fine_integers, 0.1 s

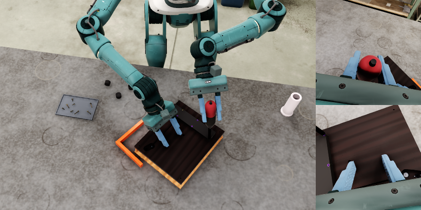R 651 -137 826, 49 39 -78, 63 -78 0, 56. L 684 -27 1000, 84 5 -54, -2 -99 -12, 34. Base. Camera 1154 -239 1830, -54 6 -84, 10 100 0
65150,-13671,82572,-26144,-9257,-9170,5577,68420,-2748,100037,-26763,1108,-14512,3356,0,0,0

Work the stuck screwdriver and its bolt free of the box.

64962,-13819,80700,-26344,-9365,-8765,5608,68693,-3168,99762,-27088,1025,-14207,1023,2,-1,-1
